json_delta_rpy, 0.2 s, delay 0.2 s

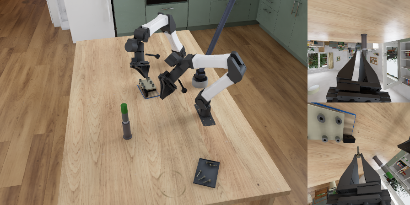R 352 55 141, 7 48 -87, -59 72 35, 13. L 291 266 130, 78 33 -54, -27 94 19, 13. Camera 510 1535 1064, -11 -79 -60, -99 16 -4

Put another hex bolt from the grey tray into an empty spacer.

{"right": {"position": {"x": 3.2, "y": -10.8, "z": -3.8}, "rotation": {"roll": -4.6, "pitch": -5.3, "yaw": 2.4}, "grip": 0.12}, "left": {"position": {"x": 1.9, "y": 17.1, "z": -2.2}, "rotation": {"roll": -2.8, "pitch": 1.5, "yaw": 7.1}}}
